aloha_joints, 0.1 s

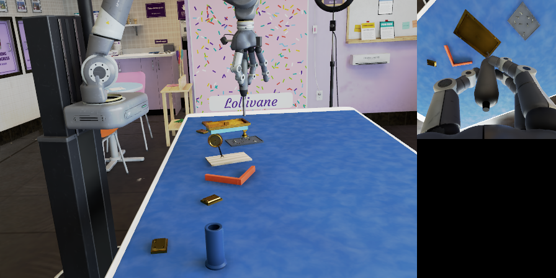R joints -27 17 -10 101 -17 75 -71, 539 171 307, -3 1 -100, 41 91 -1, 22, tips 0 -22 175, 30 12 177, 0 23 176, -30 95 176. Torso joints 747. Base. Camera 780 -1210 504, -26 92 -28, 96 26 -6
[-0.478, 0.298, -0.171, 1.762, -0.296, 1.314, -1.237, 0.15, 0.000, -0.022, 0.175, 0.030, 0.012, 0.177, 0.000, 0.023, 0.176, -0.030, 0.095, 0.176, 0.747, 0.000, 0.000, 0.000]

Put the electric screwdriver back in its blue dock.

[-0.473, 0.291, -0.173, 1.761, -0.300, 1.325, -1.246, 0.05, 0.000, -0.005, 0.168, 0.030, 0.000, 0.171, 0.000, 0.006, 0.169, -0.030, 0.095, 0.176, 0.747, 0.000, 0.000, 0.000]
